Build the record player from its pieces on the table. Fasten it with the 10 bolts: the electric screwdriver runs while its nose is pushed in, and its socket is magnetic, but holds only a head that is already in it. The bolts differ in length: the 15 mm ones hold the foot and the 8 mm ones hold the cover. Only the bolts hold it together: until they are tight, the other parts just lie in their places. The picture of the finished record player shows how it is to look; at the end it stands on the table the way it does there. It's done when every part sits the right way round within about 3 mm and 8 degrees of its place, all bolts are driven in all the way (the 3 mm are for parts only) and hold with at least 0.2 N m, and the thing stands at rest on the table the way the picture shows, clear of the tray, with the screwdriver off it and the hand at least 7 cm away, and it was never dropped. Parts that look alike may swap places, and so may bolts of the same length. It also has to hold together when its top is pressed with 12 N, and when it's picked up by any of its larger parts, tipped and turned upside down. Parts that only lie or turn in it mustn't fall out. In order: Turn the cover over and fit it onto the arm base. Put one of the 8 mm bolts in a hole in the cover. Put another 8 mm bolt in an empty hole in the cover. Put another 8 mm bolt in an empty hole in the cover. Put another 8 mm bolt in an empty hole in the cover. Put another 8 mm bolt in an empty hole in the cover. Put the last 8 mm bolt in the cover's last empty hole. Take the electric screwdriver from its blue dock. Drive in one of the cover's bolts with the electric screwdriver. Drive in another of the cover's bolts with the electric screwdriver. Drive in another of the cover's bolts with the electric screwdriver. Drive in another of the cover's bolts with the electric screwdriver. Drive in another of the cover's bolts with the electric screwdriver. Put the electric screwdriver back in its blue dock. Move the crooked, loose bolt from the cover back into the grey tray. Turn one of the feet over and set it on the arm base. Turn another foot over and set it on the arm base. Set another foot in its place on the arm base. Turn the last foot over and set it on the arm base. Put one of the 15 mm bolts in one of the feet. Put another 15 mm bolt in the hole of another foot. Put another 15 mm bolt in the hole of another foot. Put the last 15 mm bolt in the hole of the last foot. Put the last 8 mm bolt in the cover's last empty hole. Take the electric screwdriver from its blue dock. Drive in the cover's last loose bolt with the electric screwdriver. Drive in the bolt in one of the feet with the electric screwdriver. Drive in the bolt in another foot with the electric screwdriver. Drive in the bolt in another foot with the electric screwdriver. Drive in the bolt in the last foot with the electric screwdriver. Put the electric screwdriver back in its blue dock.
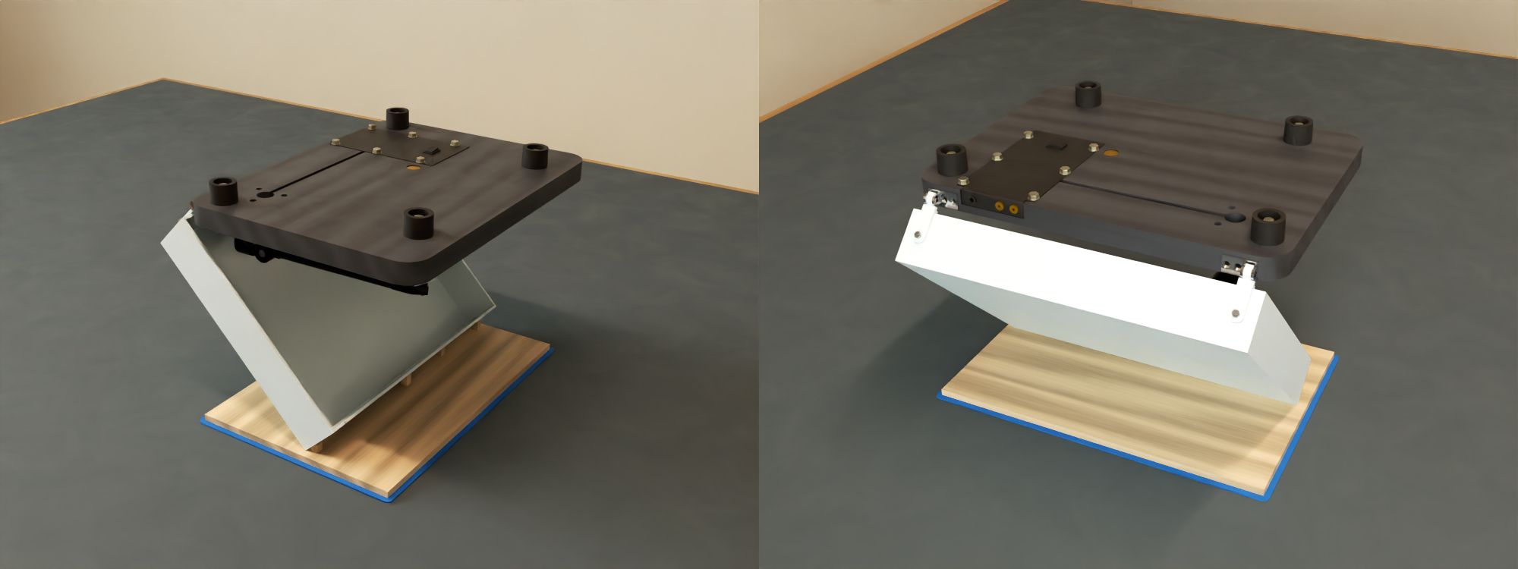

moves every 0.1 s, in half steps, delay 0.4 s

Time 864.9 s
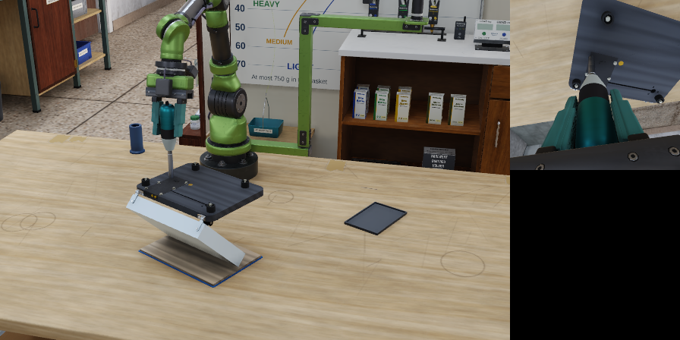C523 R445642622492596474596501473039e468581713

hold
hold
R502508500
hold
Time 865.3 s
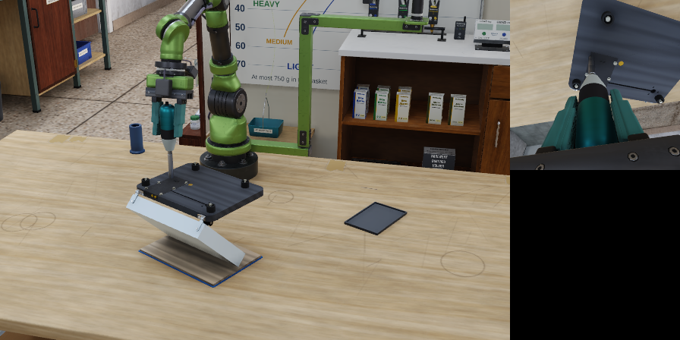C523 R445642622492596474596500473039e468581713

hold
hold
hold
hold
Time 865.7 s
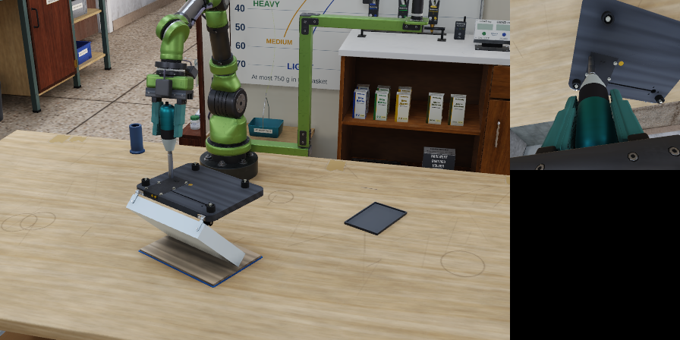C523 R445642622492596474596501473039e468581713

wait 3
R500504500
R500500500
R500496500
R500492500
R500488500
R502484500
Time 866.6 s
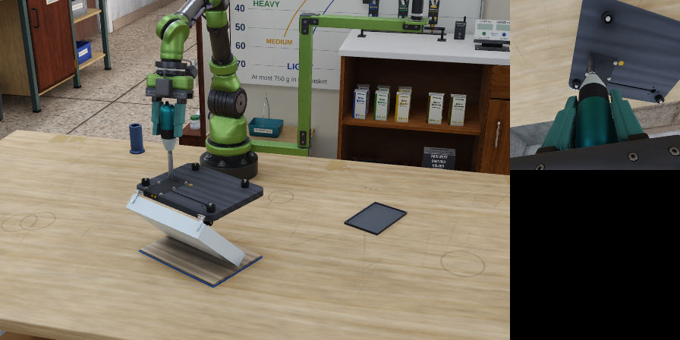C523 R445641622492596474596501473039e468581713

R496480496
R487478489
R471478482
R460482475
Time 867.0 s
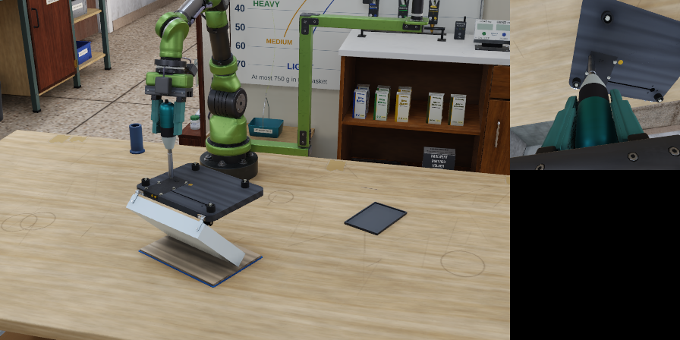C523 R445640622493596474596500473039e468581713

R454490470
R456496470
R466502477
R479504484
